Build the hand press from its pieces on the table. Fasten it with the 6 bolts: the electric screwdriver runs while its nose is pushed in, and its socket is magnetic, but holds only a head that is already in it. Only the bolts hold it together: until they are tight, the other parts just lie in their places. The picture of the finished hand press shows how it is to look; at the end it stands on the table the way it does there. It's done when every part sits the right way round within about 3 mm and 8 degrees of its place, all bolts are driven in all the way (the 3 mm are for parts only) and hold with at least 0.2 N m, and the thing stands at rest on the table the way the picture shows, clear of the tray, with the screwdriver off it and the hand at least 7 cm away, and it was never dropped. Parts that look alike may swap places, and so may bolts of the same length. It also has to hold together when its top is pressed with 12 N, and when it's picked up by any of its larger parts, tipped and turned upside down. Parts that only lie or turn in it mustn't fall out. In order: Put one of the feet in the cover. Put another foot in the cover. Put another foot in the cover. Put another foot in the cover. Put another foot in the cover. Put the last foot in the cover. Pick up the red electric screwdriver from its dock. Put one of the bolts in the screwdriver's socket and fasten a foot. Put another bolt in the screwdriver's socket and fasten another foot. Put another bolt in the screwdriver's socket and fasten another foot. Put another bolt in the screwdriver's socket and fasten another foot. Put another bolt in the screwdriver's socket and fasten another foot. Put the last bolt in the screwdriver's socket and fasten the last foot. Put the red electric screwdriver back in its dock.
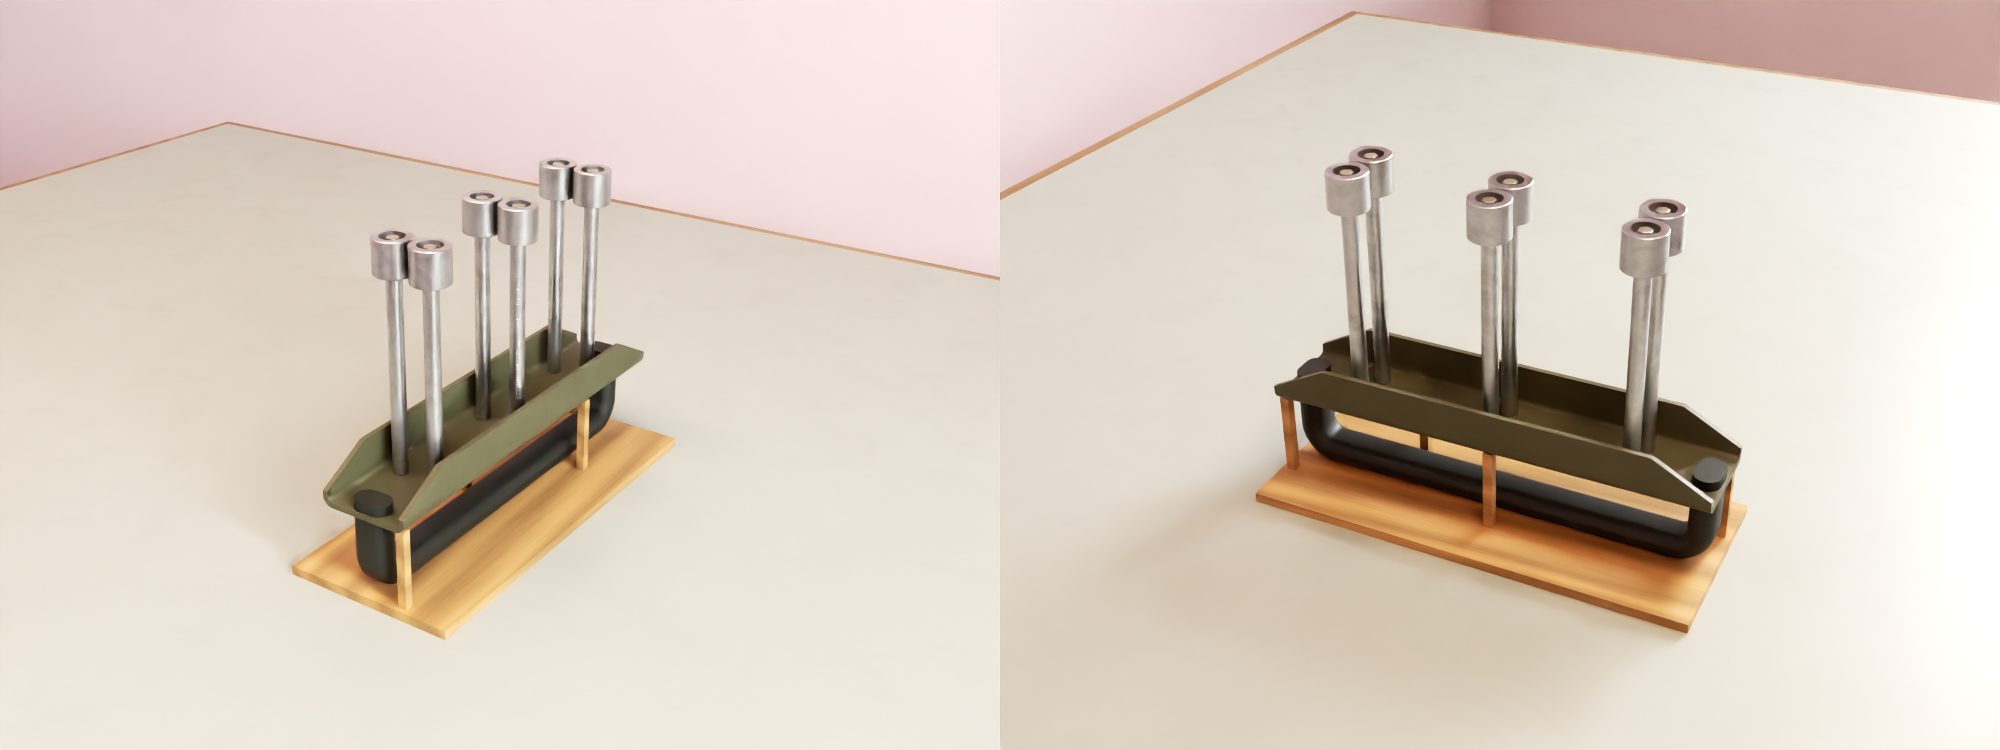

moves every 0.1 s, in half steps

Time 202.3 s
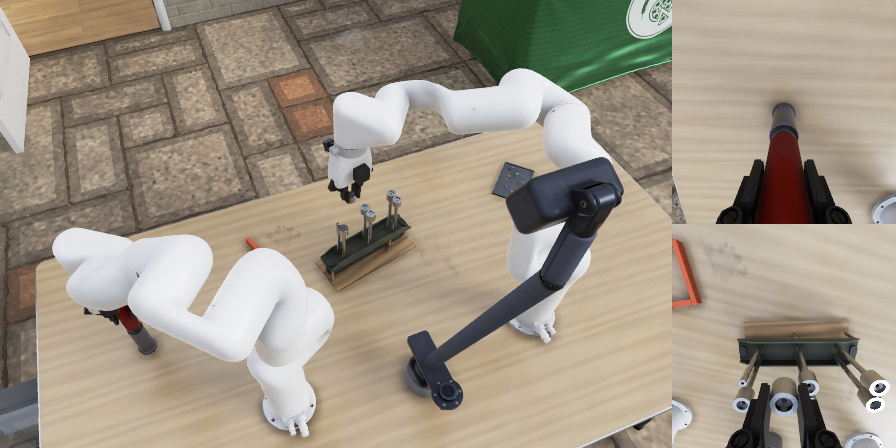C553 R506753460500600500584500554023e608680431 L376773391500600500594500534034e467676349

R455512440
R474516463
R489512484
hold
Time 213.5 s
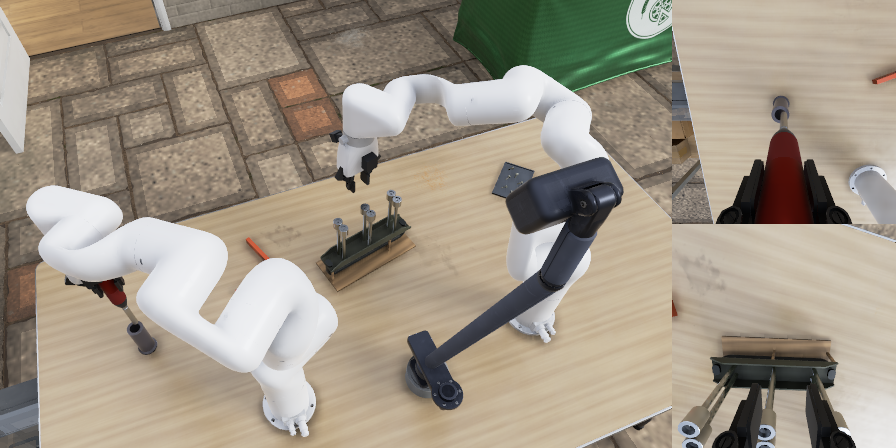C553 R514760480500600500582500558038e610681436 L378744394500600501594500534034e472676345

R566516579500494500500 L554484576
R572518577500494500500 L562486583
R576520576500494500500e524498505 L566486585
R577520570500492500500 L568488581
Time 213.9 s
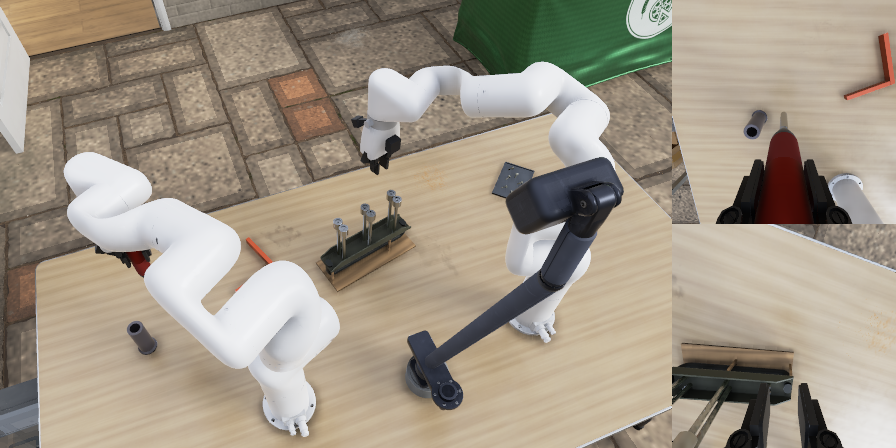C553 R530763497500600500579501562020e615681436 L390741412500600500594500534034e474676345

R579522562500492500500 L568486579
R585522562500492500500 L574486581
R587526556500492500500 L572488575
R589526554500494500500 L576490574
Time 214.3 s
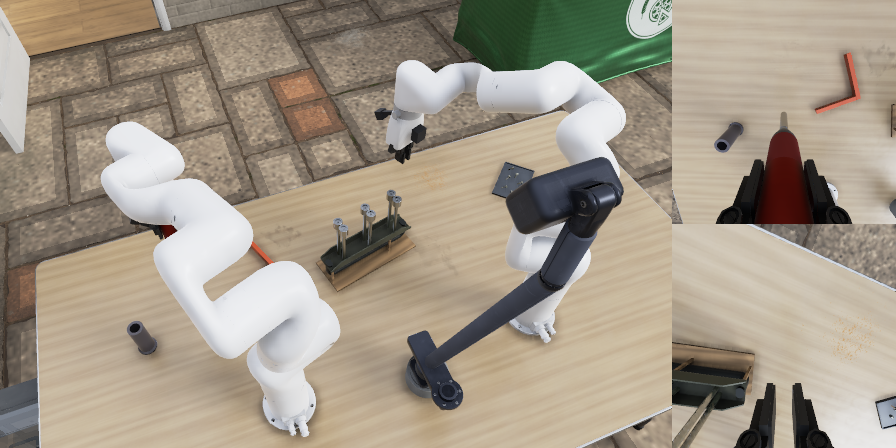C553 R547769510500600499575501567014e619680436 L406739429500600500594500535034e473676346

R592526550500494500500 L580492574
R592526542500492500500e522498499 L579492568
R596528539502492500500 L585492570
R600530533500492500500 L585490570
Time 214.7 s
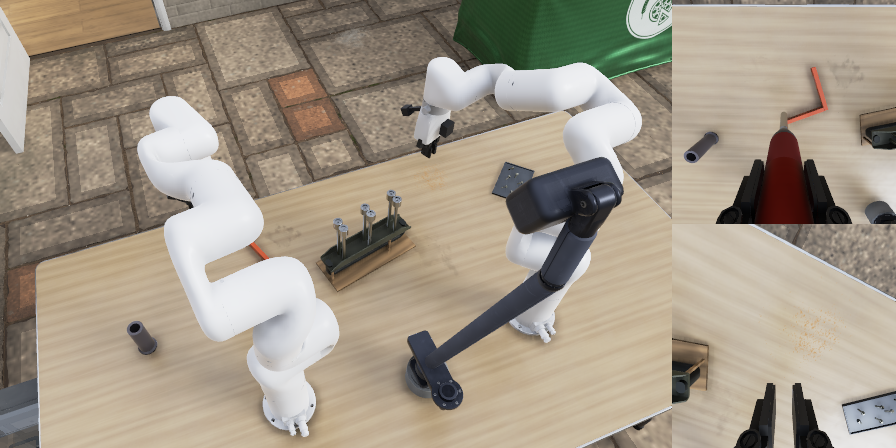C553 R568775520500600499571501570014e623680435 L424737445500600500594500534034e472676350

R597528527500492500500 L583494568
R599526523500494500500 L583492566
R601528517500494500500 L587490562
R603526515502494500500 L589490560
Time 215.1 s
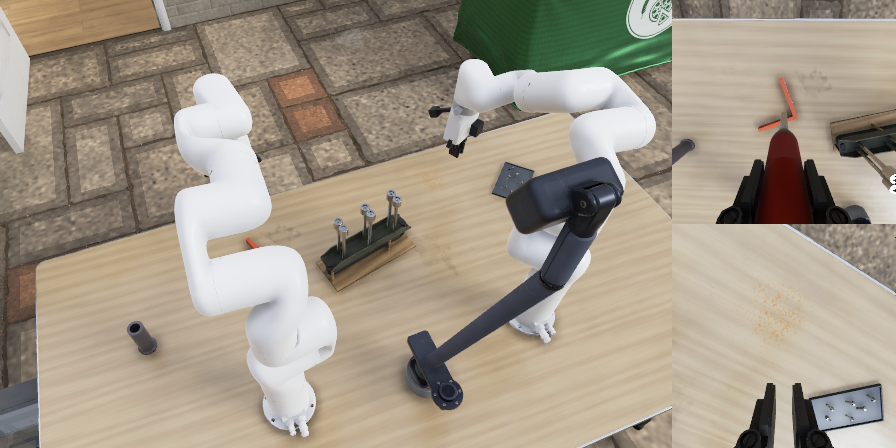C553 R587780525499600499567501574014e627680434 L440736458501600500594500534034e470676356

R600528507502494500500 L589490558
R602528503500494500500 L591492556
R602530497500494500500 L591490554
R602528495500494500500e524502497 L593492552
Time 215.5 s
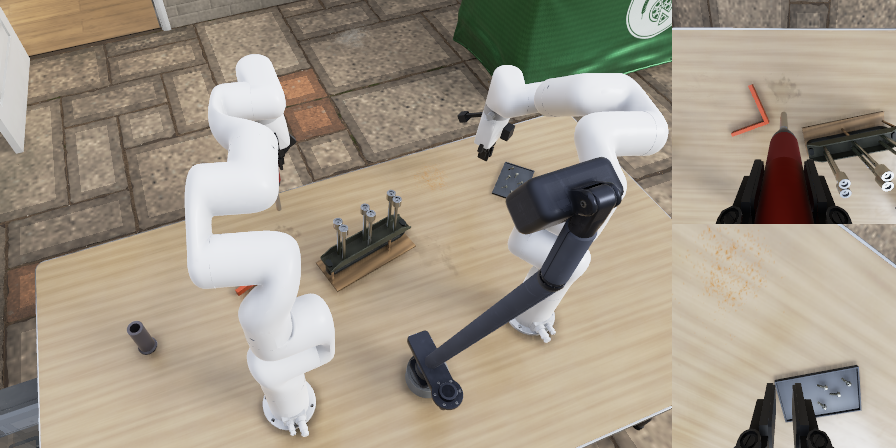C553 R612787527499600500563500578014e630680433 L462734472501600500594500534034e468677366

R600530489500494500500 L594494550
R601532485500496500500 L598492549
R591534480500496500500 L596492545
R581530482 L596494541
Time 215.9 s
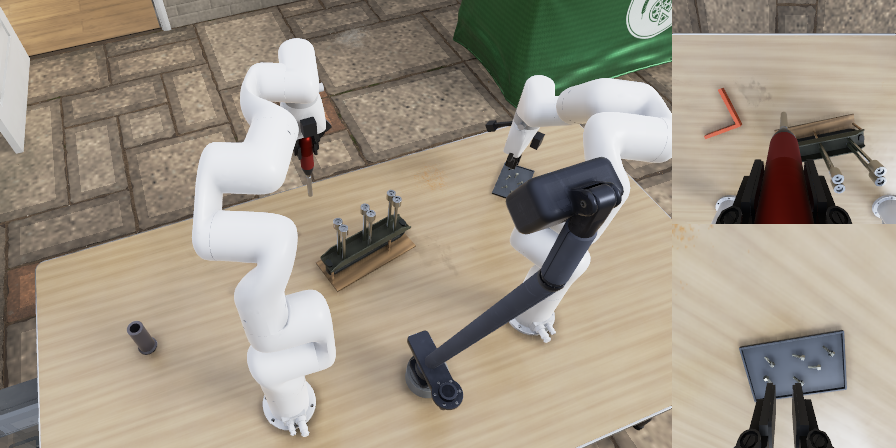C553 R633794524499600500560501580014e635680432 L483733482500600500594500534034e467680378

R555524485 L600496541
R530516491 L600496537
R510508496500498498500 L594494532
L583494526502500500500
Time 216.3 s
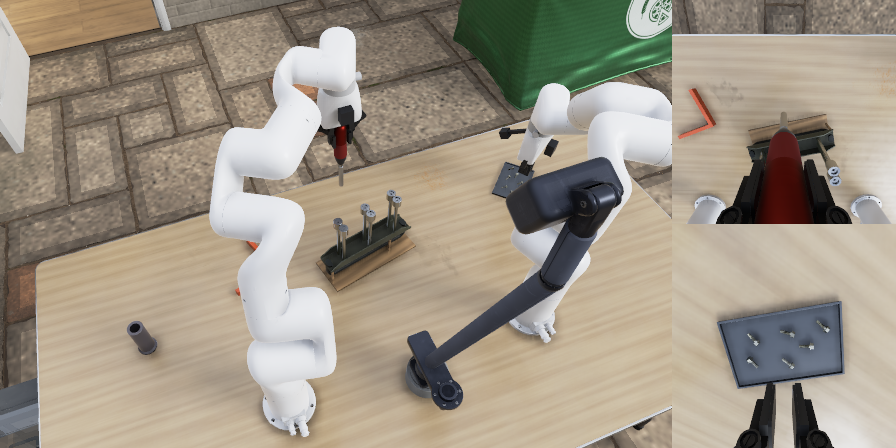C553 R642798522499600500560500580014e637680432 L504732490501600500594500534034e471686391

R498500500 L563500517
L537500510
L512498505
L504498502
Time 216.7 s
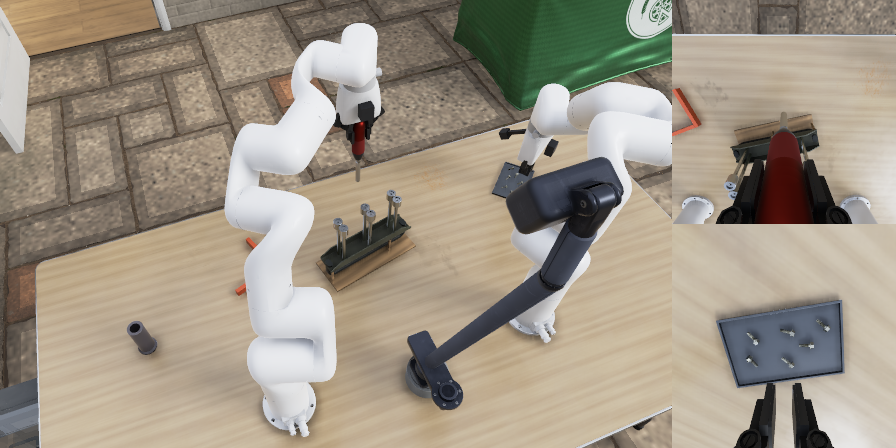C553 R641798522500600500559500580014e637680432 L513733493500600500594500534034e474690397

hold
hold
hold
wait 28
R500496500500508500500
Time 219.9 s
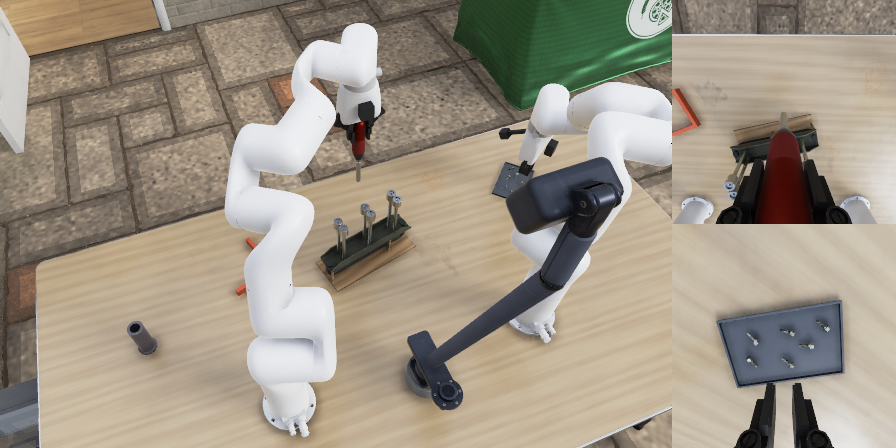C553 R641798522500600500559500580014e637680432 L513733493501600500594499534034e474690397

R500492500500520500500
R498494500500538500500
R494498500500560500497
R494504500498576498500
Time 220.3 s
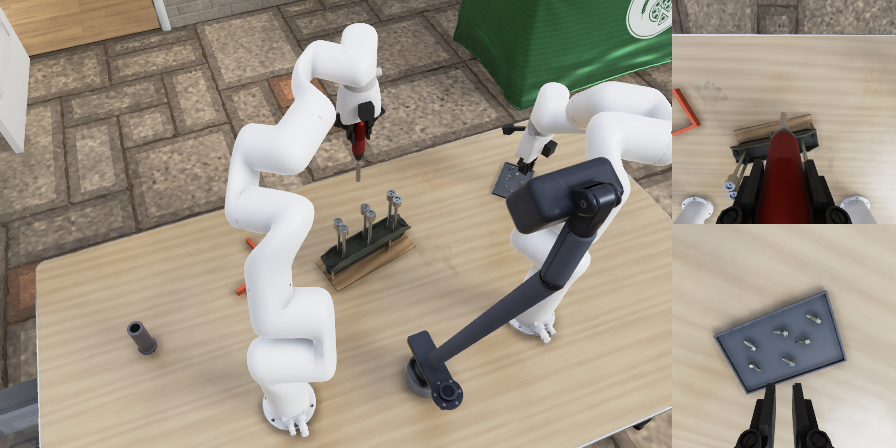C553 R641797522500600500580500560014e635680432 L513733493501600500594499534034e474690397

R492510500498586498507
R494514500498592500500
R496514500500592500500
R498514500498592500500
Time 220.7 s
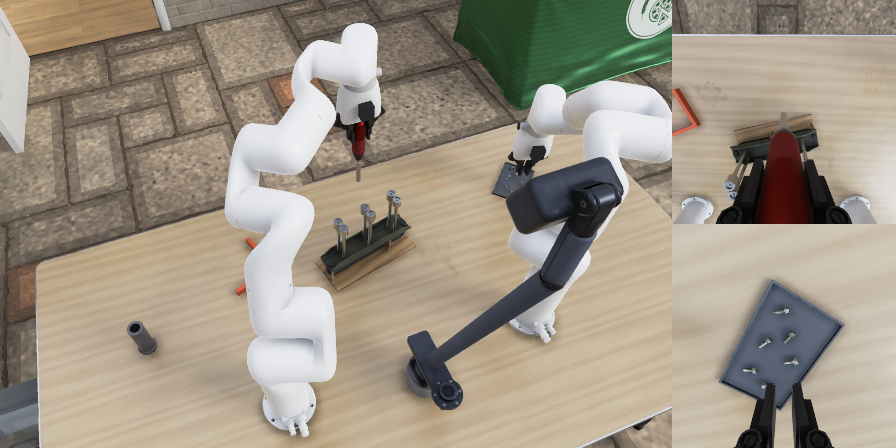C553 R640799522499600498600501497011e635681434 L513733493501600500594499534034e474690397

R496514500498590500500e508504510
R496514502498592500500
R496514500498592500500
R498516500500590500500
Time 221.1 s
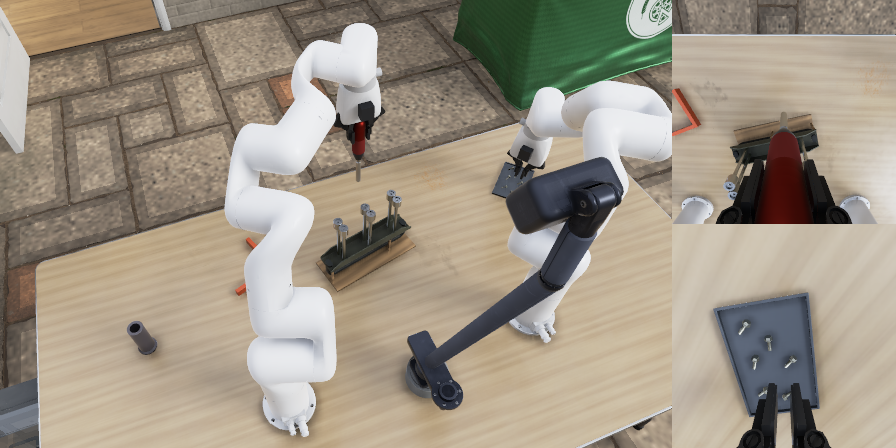C553 R639802522497600497575500434011e636682437 L513733493501600500594499534034e474690397

R498516500500584502500
R498516500500566502500
R500512500500542500500
R500508500500522500500
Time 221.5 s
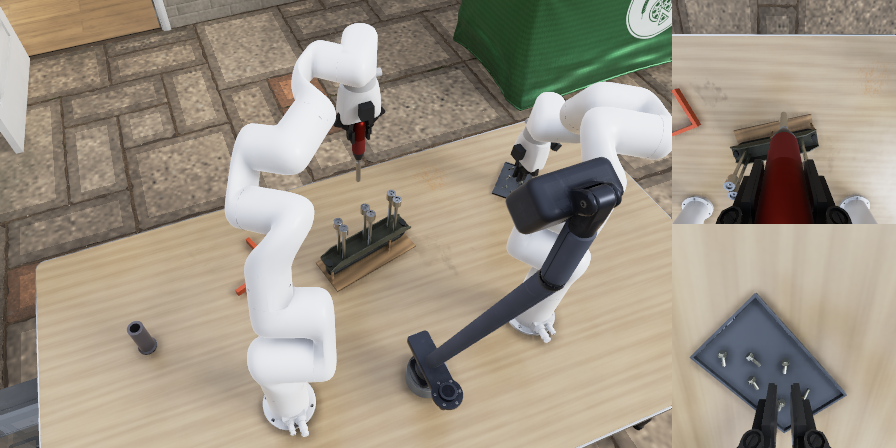C553 R639806522496600498534500406011e635682438 L513733493501600500594499534034e474690397

hold
R500500500
hold
hold
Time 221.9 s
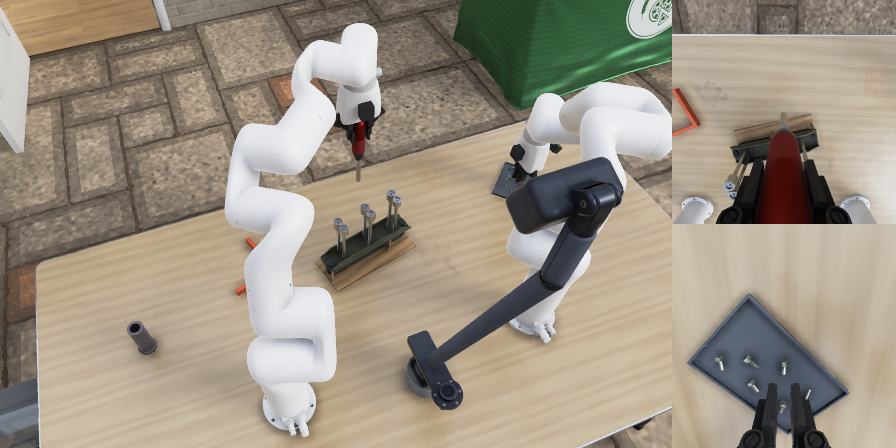C553 R638806522495600499532500405011e635682439 L513733493501600500594499534034e474690397

hold
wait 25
R500506500
R500518500
R500528498
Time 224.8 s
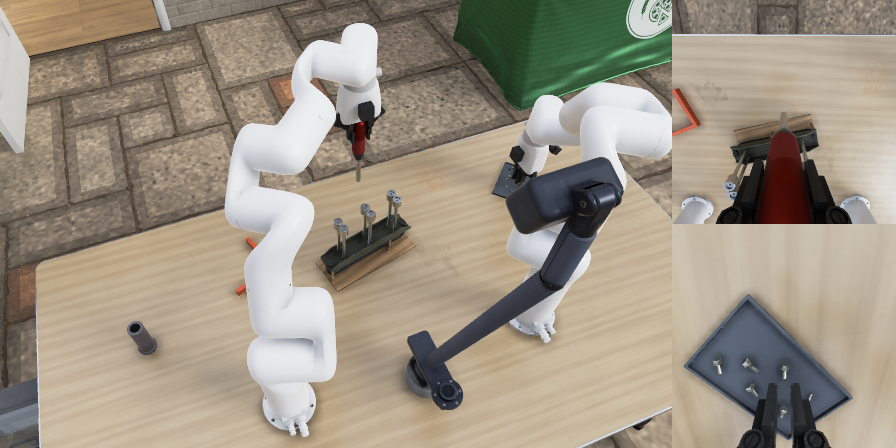C553 R639808522496600499532500405011e636683440 L513733493501600500594499534034e474690397

R498528498500502500500
R498520500
R500514500
R502510500
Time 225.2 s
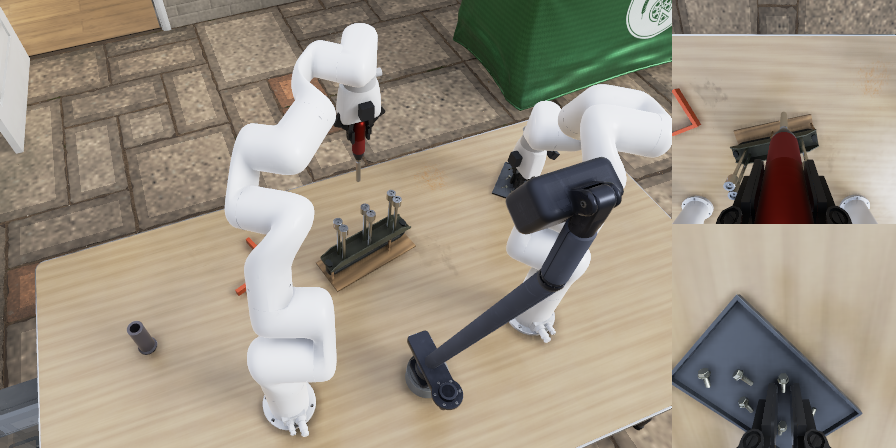C553 R638812522496600499531500405011e637685442 L513733493501600500594499534034e474690397

R500506500
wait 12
R500500500
hold
hold
hold
hold
hold
hold
hold
hold
R500500500500500500494
R500500500500500500494
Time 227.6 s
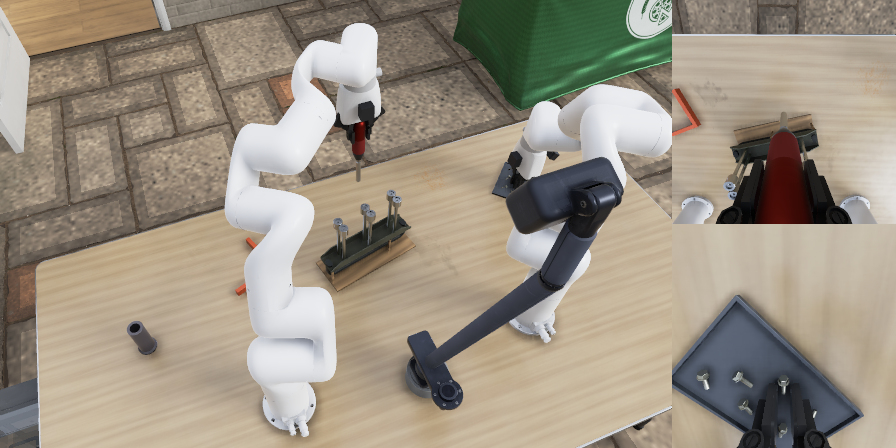C553 R638813522496600499531500405011e638685443 L513733493501600500594499534034e474690397

R500500500500500500494
R500500500500500500492
hold
hold
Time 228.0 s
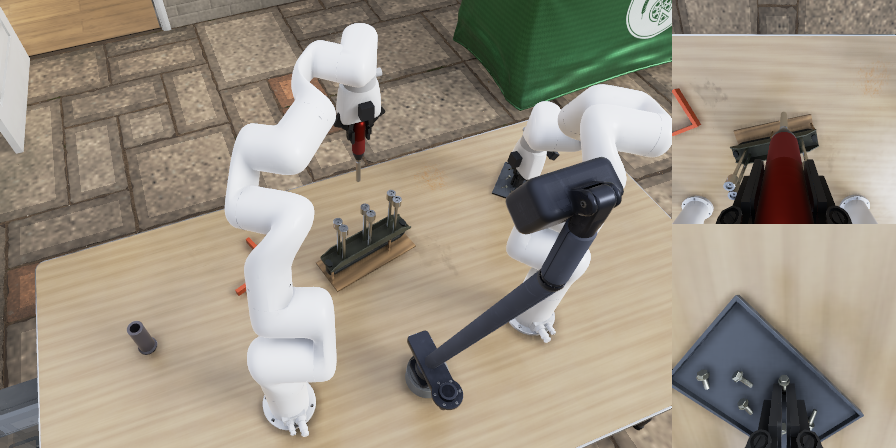C553 R638813522496600499531500405003e638685443 L513733493501600500594499534034e474690397

hold
hold
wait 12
R500494500
R500484500
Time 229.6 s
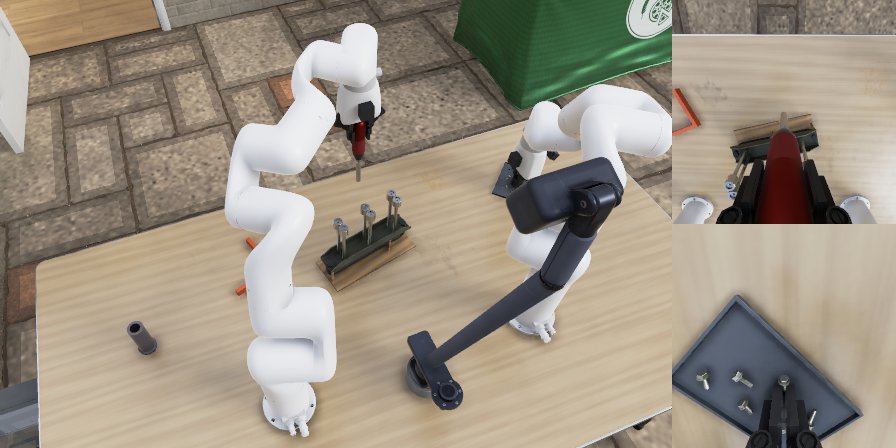C553 R638813522496600499531500405003e637685442 L513733493501600500594499534034e474690397

R494474494500498500500
R485468485500494500500
R471466475500480500500
R458466468500462500500
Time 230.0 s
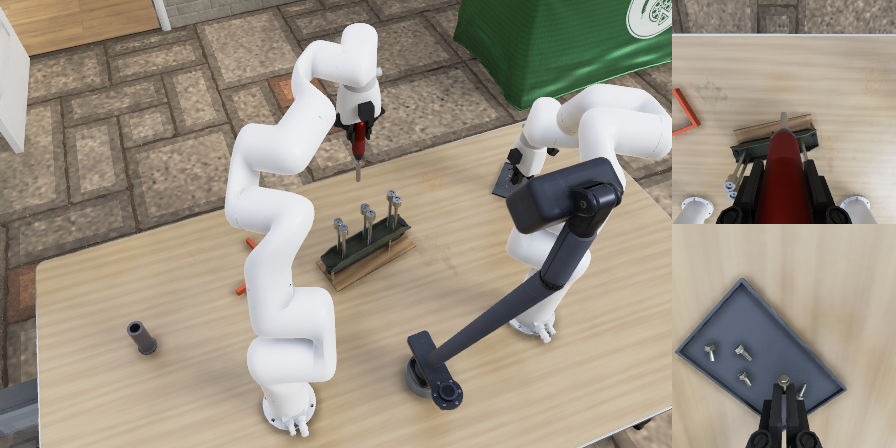C553 R635806519496600499537500407003e634681436 L513733493501600500594499534034e474690397

R444464461498444500500
R434462455498428500500
R428462457500416500500
R428466457500410500500
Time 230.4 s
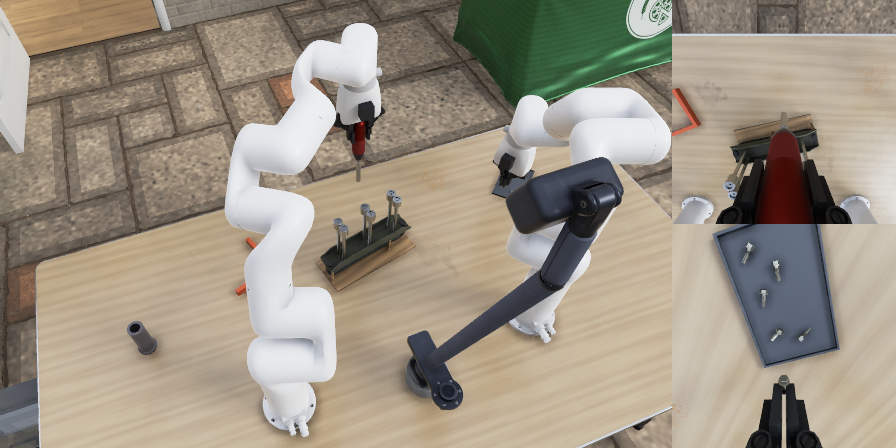C553 R624799511497600497573500432003e624677425 L513733493501600500594499534034e474690397

R434472465498414500500
R437474471498416500500
R439474475504418500500
R437476479514418501500e463500438
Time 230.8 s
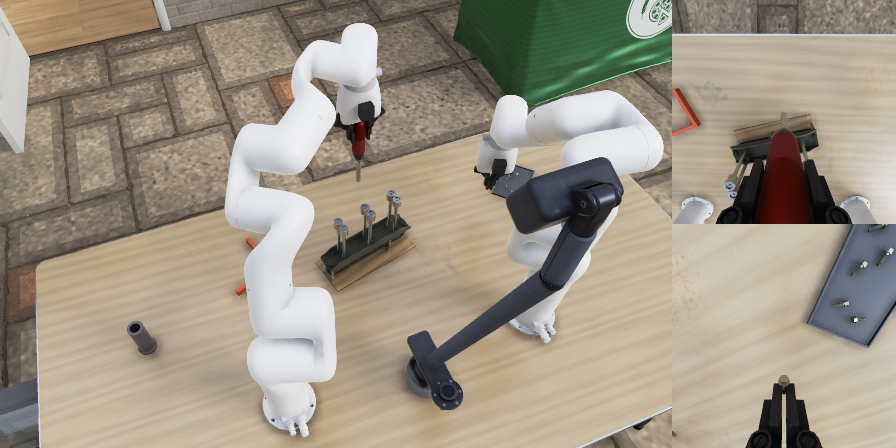C553 R607792503500600497600500498003e617676414 L513733493501600500594499534034e474690397

R437480481522420505500
R437480483526420509500
R433478485527418515500
R431478485527418521500
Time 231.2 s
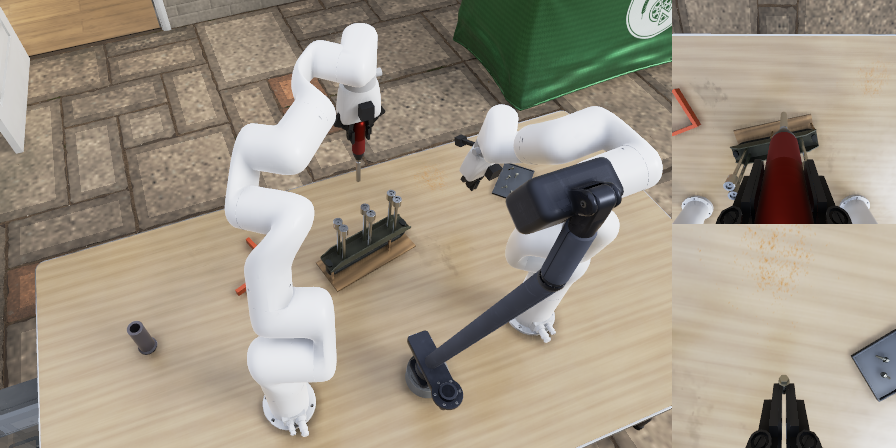C553 R593787499491599513583500556003e613677400 L513733493501600500594499534034e474690397

R431480487525418527500
R429480487524420533500
R427480489518422537500
R425482490512424541500
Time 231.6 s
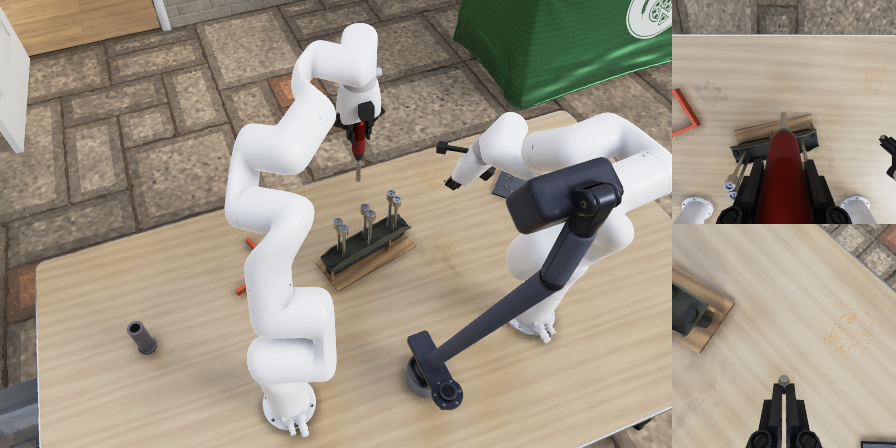C553 R578783496460590515536500593003e621677398 L513733493501600500594499534034e474690397

R421480490508426548500
R417480490502426552500
R420482494496434550500
R428484497492444544500
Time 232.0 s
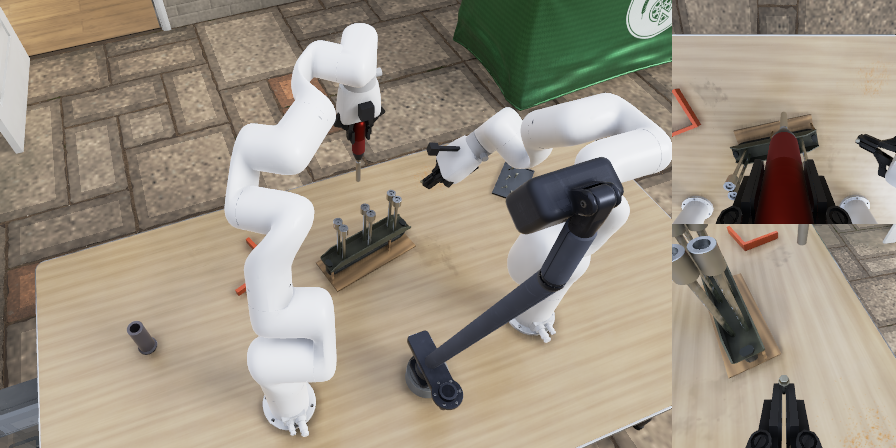C553 R560779493430570488483500599003e621676415 L513733493501600500594499534034e474690397

R436488499490462541500
R436490503488482539500
R424494504484494543500
R408494508480500549500
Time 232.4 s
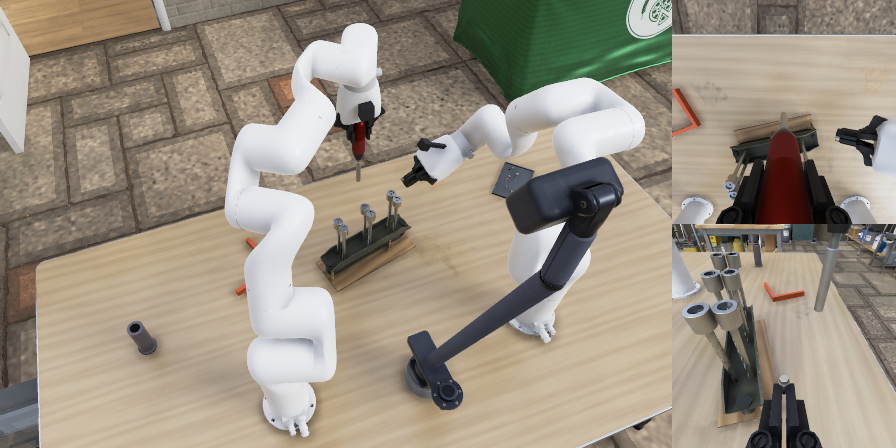C553 R545776493416546470466499594003e617679433 L513733493501600500594499534034e474690397

R398500511480500551500e483546603
R399508515480502549500
R409518514484502543500
R422530510488502535500
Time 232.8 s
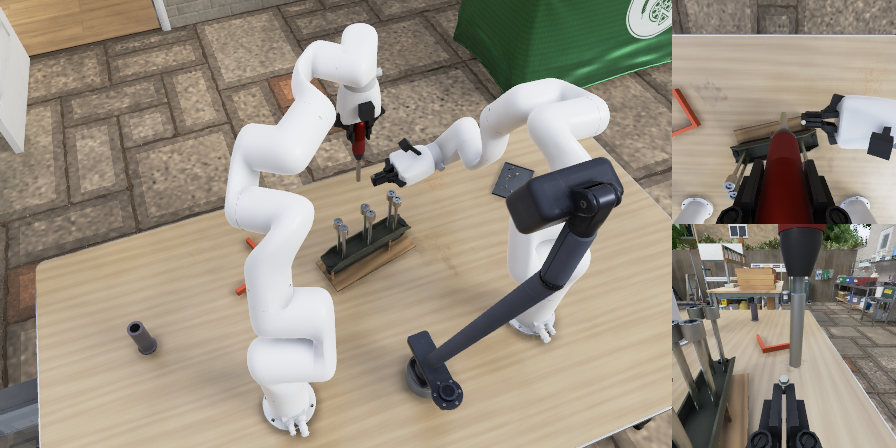C553 R524777495407510465465500594003e612691454 L513733493501600500594499534034e474690397

R442536507491502522500
R464534504
R482524503498502502506 L502498500
hold
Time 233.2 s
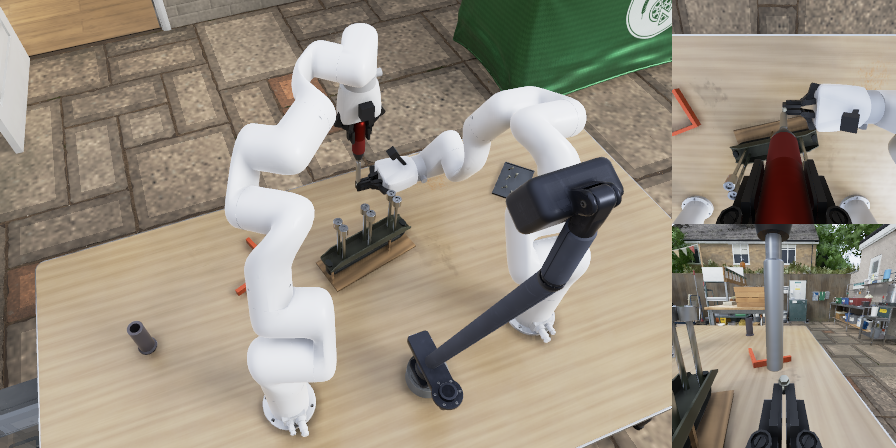C553 R515784496406499466466500594003e609700463 L513733493501600500594499534034e474690397

hold
hold
hold
hold
R500500500
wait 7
R500500500500500500508
hold
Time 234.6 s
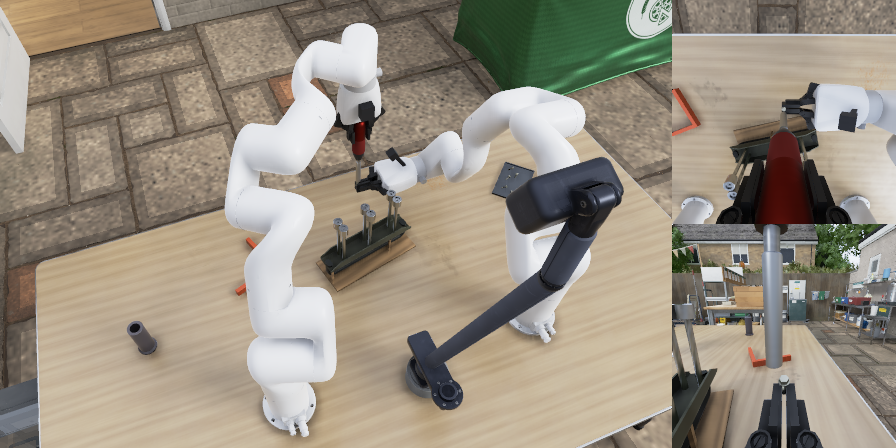C553 R515784496406500466466500594003e609700463 L513733493501600500594499534034e474690397

hold
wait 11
R500500500500500500506
hold
hold
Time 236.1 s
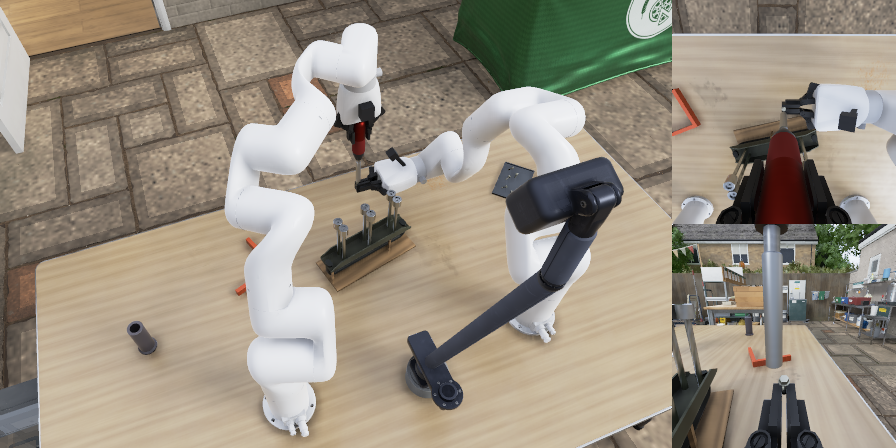C553 R515784496406500466466500594004e609700463 L513733493501600500594499534034e474690397

hold
hold
hold
R500500500500500500490
hold
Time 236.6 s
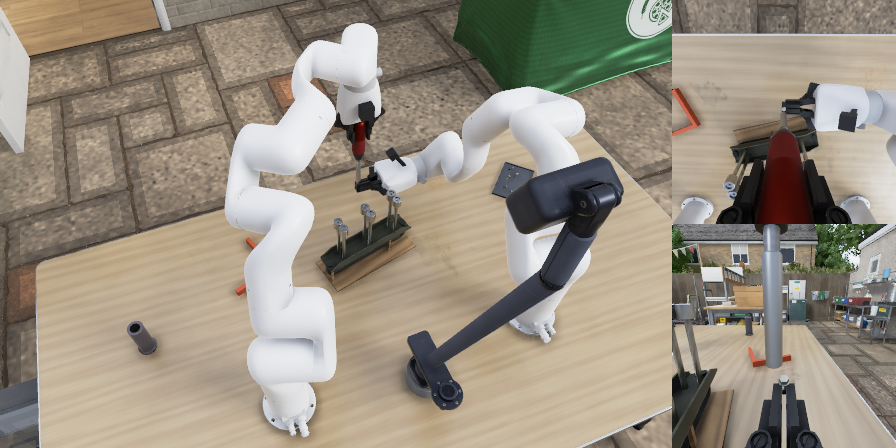C553 R515784496406500466466500594003e609700463 L513733493501600500594499534034e474690397

hold
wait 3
R500500500500500500508
hold
hold
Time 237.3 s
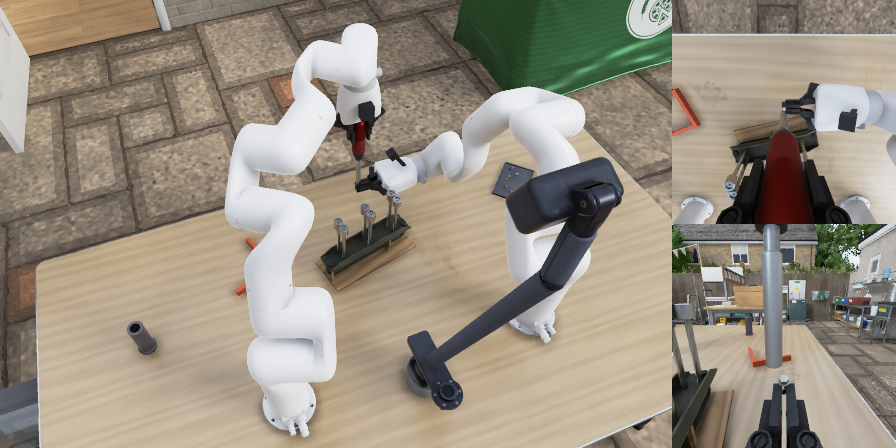C553 R515784496406500466466500594003e609700463 L513733493501600500594499534034e474690397

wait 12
R500500500500500500506
hold
hold
hold
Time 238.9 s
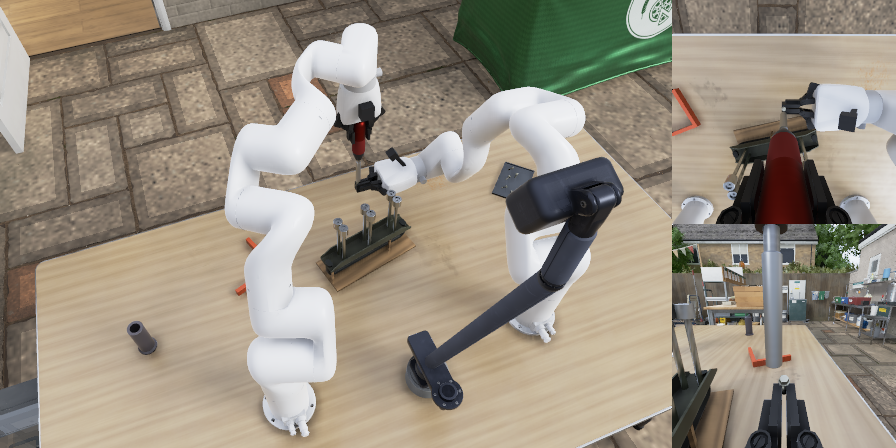C553 R515784496406500466466500594004e609700463 L513733493501600500594499534034e474690397

hold
hold
R500500500500500500490
hold
hold
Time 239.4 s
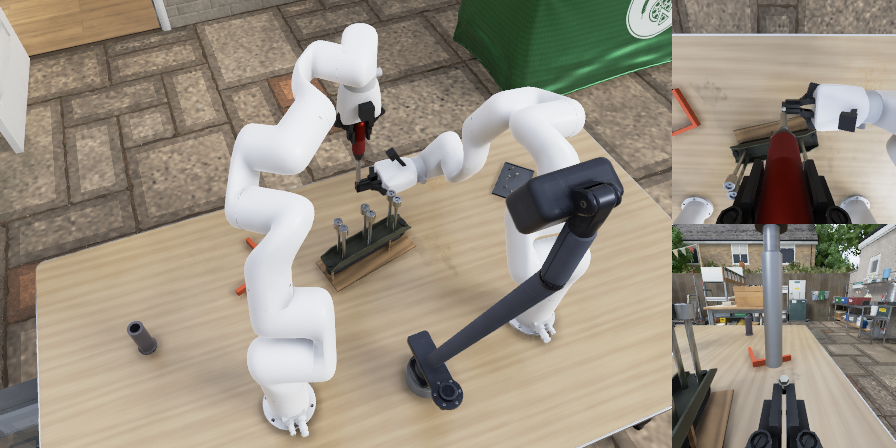C553 R515784496406500466466500594003e609700463 L513733493501600500594499534034e474690397

hold
hold
hold
R500500500500500500509
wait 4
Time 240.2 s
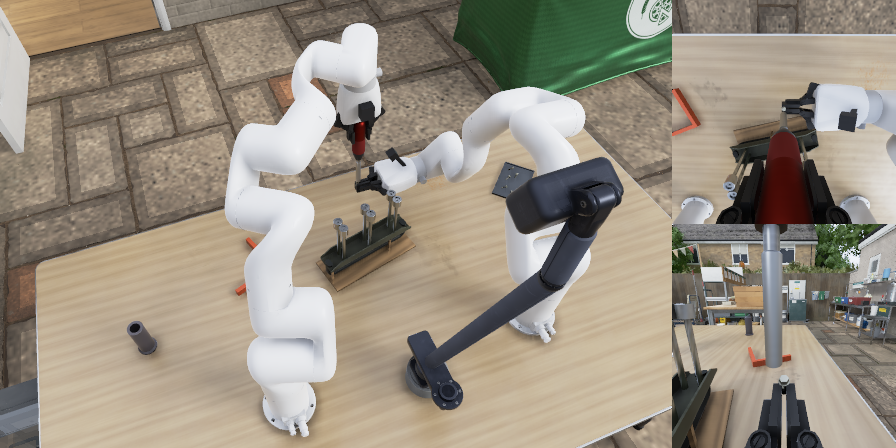C553 R515784496406500466466500594004e609700463 L513733493501600500594499534034e474690397

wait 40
L502500502
L502502508
L502506510
L502508510e497510514
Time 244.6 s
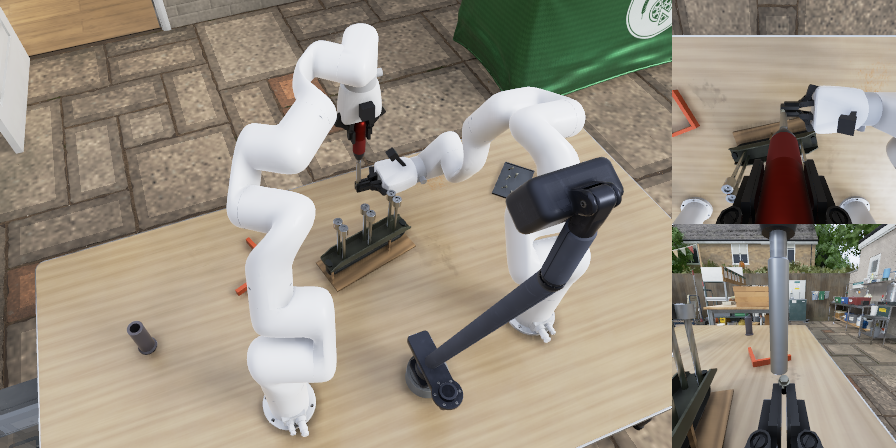C553 R515784496406500466466500594004e609700463 L514734495501600500594499534034e474691398

L502508508
L498512504
L498510500
L500508498
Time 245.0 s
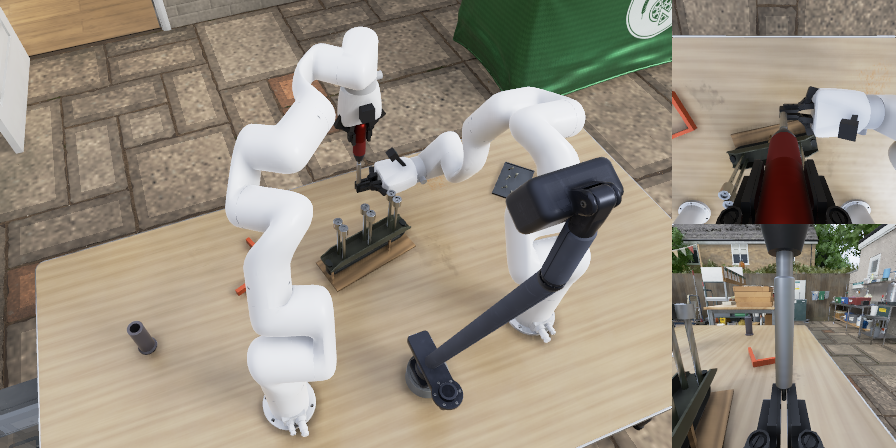C553 R515784496406500466466500594005e609700463 L514737495501600500594499534034e473691399

hold
L500502500
L500498500
L500492500
L500486496
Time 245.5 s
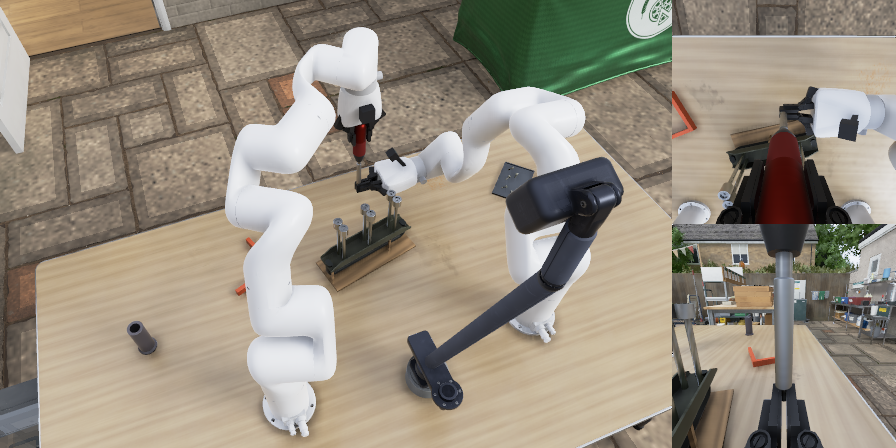C553 R515784496406500466466500594004e609700463 L514736495501600500594499534034e473691399

L498484494
L498486490
L498492490
L500494492
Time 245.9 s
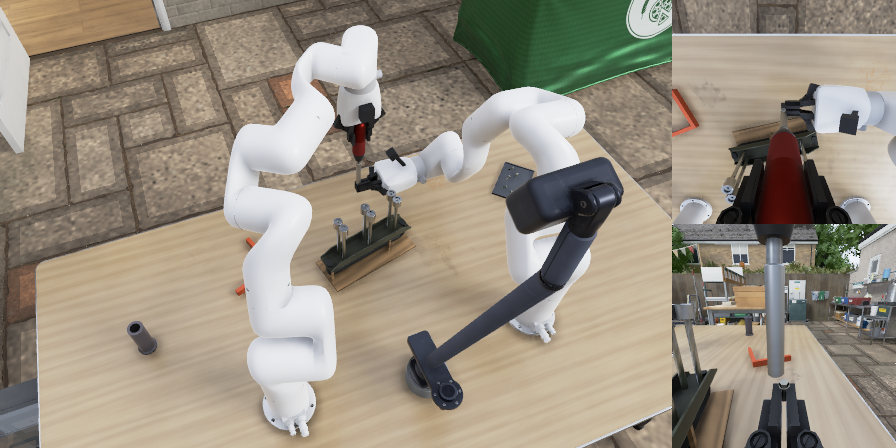C553 R515784496406500466466500594004e609700463 L514734493501600500594499534034e473690397

hold
hold
hold
hold
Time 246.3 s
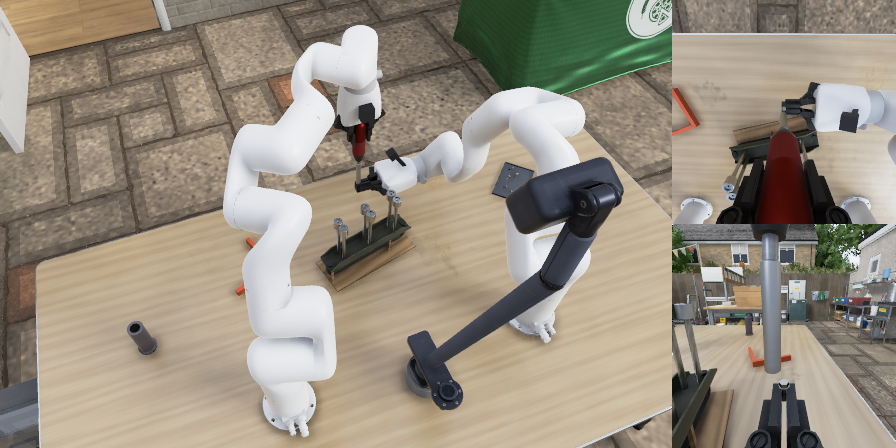C553 R515784496406500466466500594004e609700463 L514734493501600500594499534034e473690397

L500498500
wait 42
R500500500500500500506
L498500504
L496504508
L496506510
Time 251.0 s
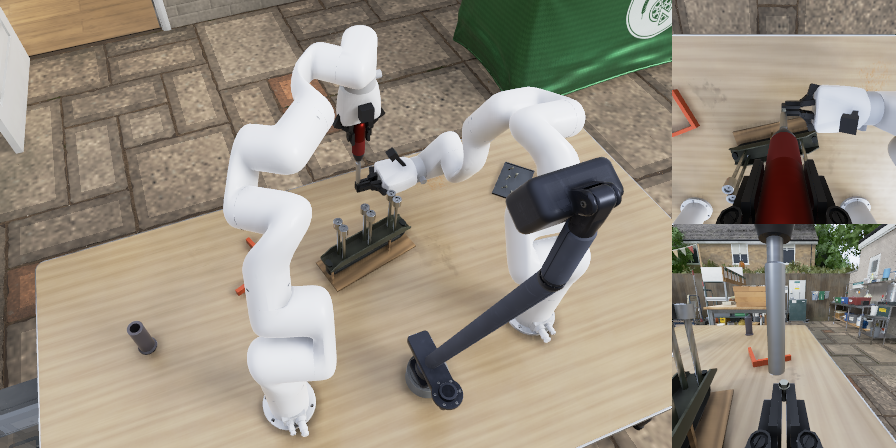C553 R515784496406500466466500594003e609700463 L513734494501600500594499534034e473690397

R500500500500500500490 L498506508
L500508504
L500510502
L502506500
